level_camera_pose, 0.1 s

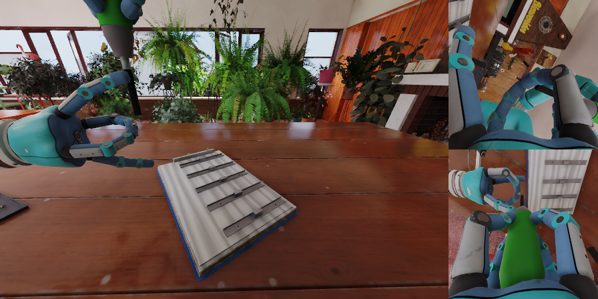R -129 -77 228, 0 100 1, 97 1 -25, 27, tips 0 -21 122, 20 0 122, 0 19 122, -21 0 122. L -137 71 228, 92 -1 40, -39 -25 89, 0, tips 0 5 110, 75 0 122, 0 -5 110, -75 0 122. Base. Head -24 25. Camera 246, 0 42 91, 100 0 0
R468481307500600501597501475027t500500500i500500500m500500500r500500500 L466518307592499540461475589000t500500500i500500500m500500500r500500500 B500500500 E500500

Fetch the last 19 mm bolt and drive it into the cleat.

R468481307500600501597501475012t501531479i460501467m503459464r538501470 Lt500498498i501500500m500505496 E499500
